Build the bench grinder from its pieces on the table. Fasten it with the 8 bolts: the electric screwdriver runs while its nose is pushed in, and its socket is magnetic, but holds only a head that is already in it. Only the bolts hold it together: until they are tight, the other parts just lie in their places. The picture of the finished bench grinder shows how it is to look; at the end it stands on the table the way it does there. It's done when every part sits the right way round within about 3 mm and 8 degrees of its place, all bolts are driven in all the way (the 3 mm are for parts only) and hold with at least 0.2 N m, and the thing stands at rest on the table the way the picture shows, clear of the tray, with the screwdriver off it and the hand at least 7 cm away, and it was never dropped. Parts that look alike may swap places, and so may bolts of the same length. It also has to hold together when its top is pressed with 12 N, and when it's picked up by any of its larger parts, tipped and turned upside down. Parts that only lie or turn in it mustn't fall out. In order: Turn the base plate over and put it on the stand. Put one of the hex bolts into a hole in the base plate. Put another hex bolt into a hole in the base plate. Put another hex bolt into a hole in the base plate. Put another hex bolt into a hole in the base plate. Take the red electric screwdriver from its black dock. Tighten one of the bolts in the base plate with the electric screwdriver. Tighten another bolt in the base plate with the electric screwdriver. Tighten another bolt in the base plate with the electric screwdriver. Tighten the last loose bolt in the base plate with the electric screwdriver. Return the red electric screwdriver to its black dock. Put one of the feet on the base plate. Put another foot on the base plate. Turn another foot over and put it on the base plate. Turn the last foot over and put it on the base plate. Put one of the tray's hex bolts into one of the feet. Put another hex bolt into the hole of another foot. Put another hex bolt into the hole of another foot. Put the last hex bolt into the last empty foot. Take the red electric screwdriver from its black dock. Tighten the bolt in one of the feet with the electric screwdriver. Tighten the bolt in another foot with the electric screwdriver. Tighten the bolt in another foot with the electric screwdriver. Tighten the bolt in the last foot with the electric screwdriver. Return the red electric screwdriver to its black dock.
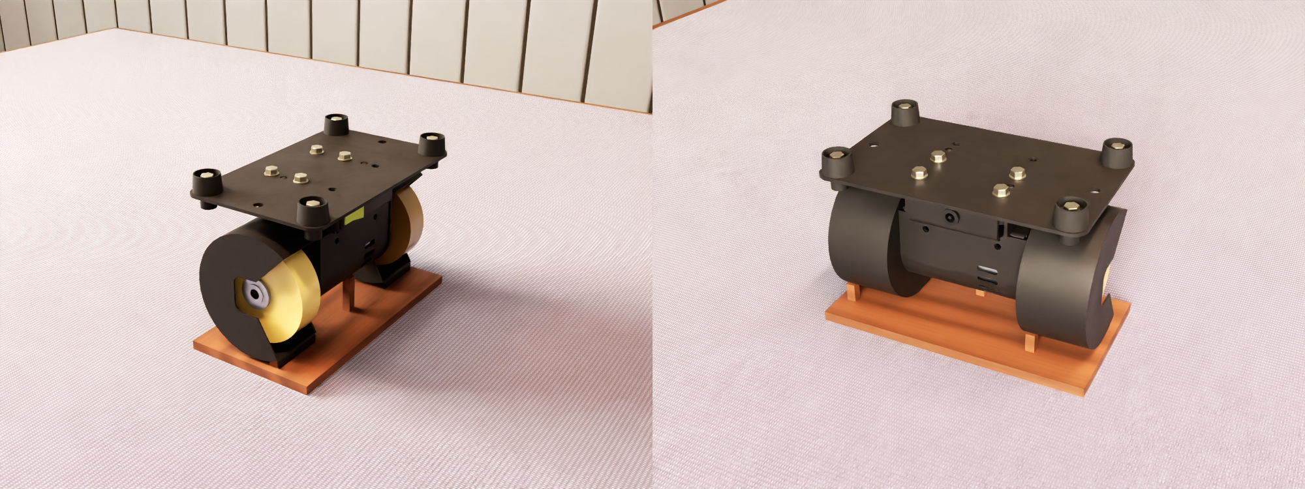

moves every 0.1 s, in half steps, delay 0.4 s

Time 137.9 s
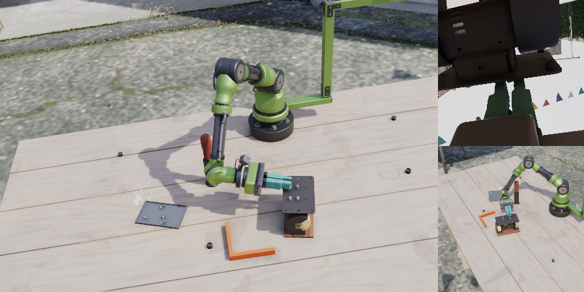C540 R526774527598513483517500599008e487703579

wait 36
R500500500500500500514
R500500500500500500508
hold
hold
hold
hold
R500498500
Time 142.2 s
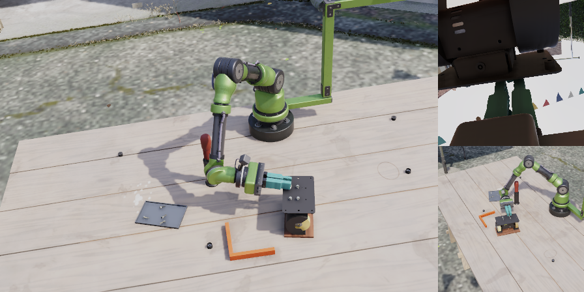C540 R526774527598513483517500599008e486703580

R500490500
R498480499
R497458503499500502500
R496442507498498506500
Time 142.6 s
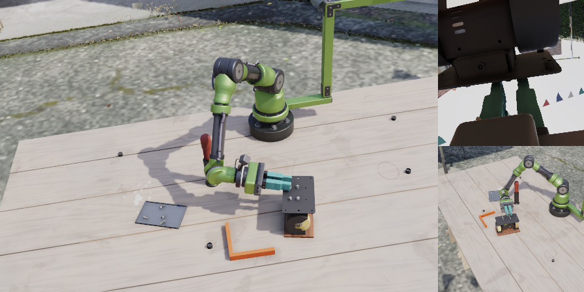C540 R526774527598513483517500599016e486703580

R492460520493494515500
R484486537490490526500
R473506553486484538500
R464518562482480547540
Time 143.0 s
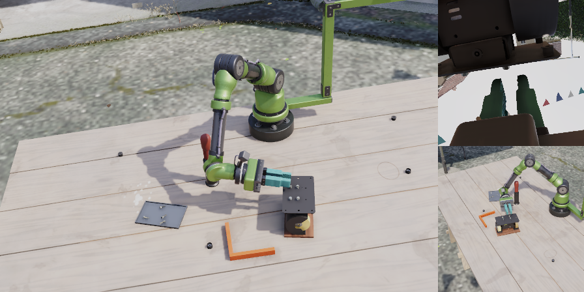C540 R525768527598514483517500599016e487700582

R456522568481478549540
R452520569481476549540
R448516568481474549540
R442514566483474549540
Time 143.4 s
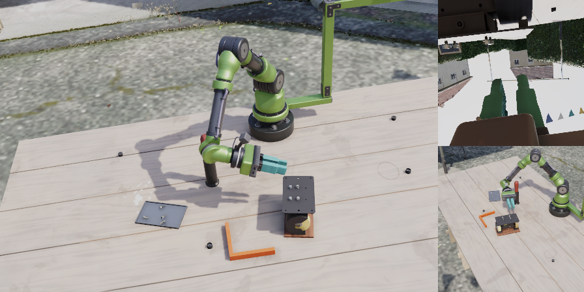C540 R522764535594531489509509599016e492690590

R438512565483472549540
R436510564485470550535
R434504564485470548500
R432498565485470548500
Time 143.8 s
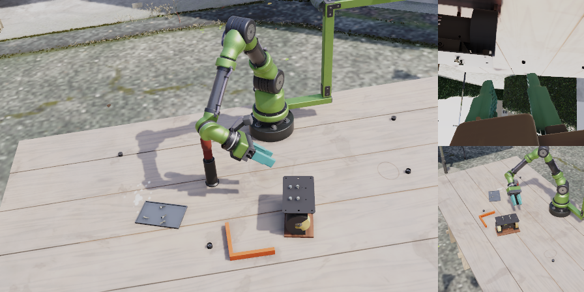C540 R512768550578563497486523596045e498681602

R432494565487470548500
R431492561490468547500
R432490557492468546500
R435488549493470542500
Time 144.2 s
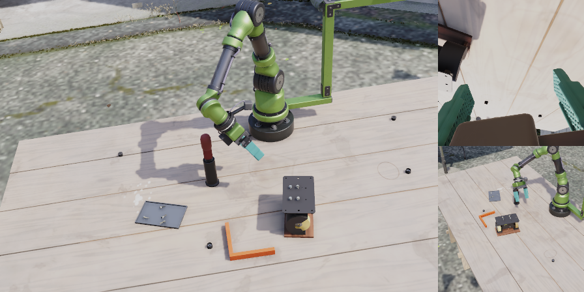C540 R500770562553585501460524589094e506675616

R439494521495478530500
R447500494499488518500
R464504483500494508500
R479506481
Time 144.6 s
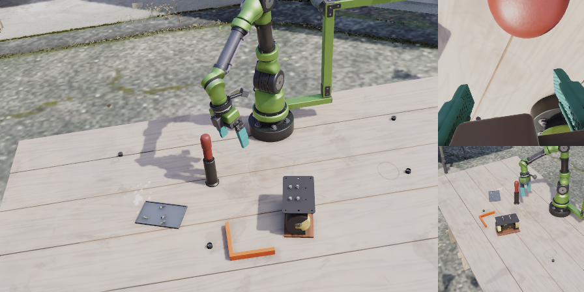C540 R483768578516599501432510572094e515672631

R491504487
hold
hold
hold
